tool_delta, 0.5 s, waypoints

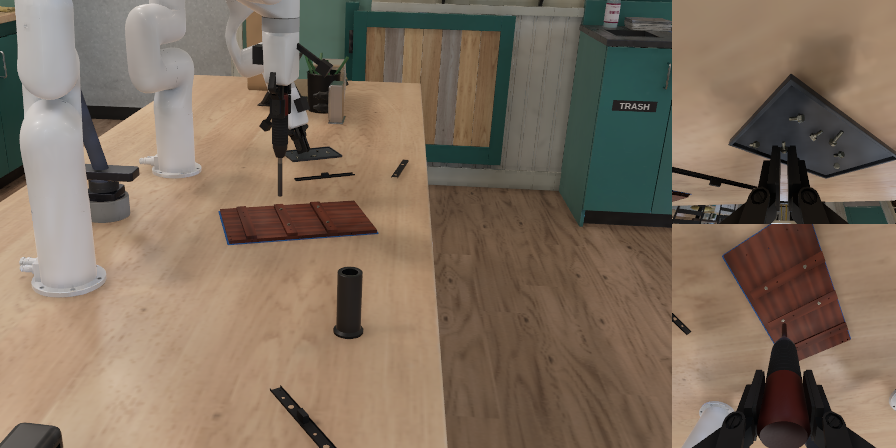R -109 340 1537, -1 100 1, -23 1 -97, 34. L -85 555 2007, 35 91 -24, 49 4 87, 6. Camera 593, 1 37 93, 100 -2 0

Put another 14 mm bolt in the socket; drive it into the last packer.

R500500499500500500466 L503499505500500500498
